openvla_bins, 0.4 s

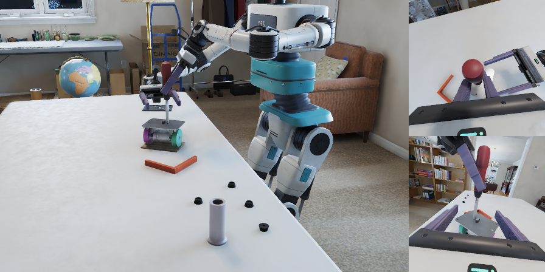R -161 -126 1544, 30 44 -85, -95 11 -28, 112. L -148 -174 1471, -57 79 20, -14 -34 93, 30. Base. Camera 572, 0 -94 -34

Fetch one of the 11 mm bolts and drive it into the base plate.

128 128 128 128 128 128 224 125 129 127 128 128 128 41 128 128 128
